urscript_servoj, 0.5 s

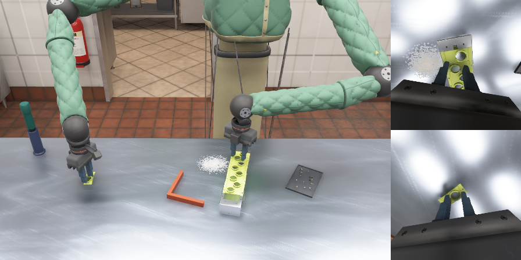R joints 54 71 -88 88 -103 56 -48, 653 -633 17, 2 0 -100, 93 -36 1, 25. L joints 52 23 -88 105 53 -86 47, 577 -77 60, 0 0 -100, 58 81 0, 33. Torso joints 847. Base. Camera 1617 -223 877, -83 -1 -56, -1 100 0
servoj([0.9343, 1.2358, -1.5413, 1.5367, -1.7919, 0.9728, -0.8382]) # right
rq_move(197) # right
servoj([0.9145, 0.3975, -1.5422, 1.8353, 0.9189, -1.5073, 0.8287]) # left
rq_move(178) # left
set_torso([0.847])
set_base([0.000, 0.000, 0.0000])

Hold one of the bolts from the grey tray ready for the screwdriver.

servoj([1.0080, 1.2243, -1.5592, 1.6344, -1.8208, 1.0478, -0.8671]) # right
rq_move(212) # right
servoj([0.8799, 0.4863, -1.4421, 1.8830, 0.9213, -1.5537, 1.1411]) # left
rq_move(192) # left
set_torso([0.849])
set_base([0.000, 0.000, 0.0005])
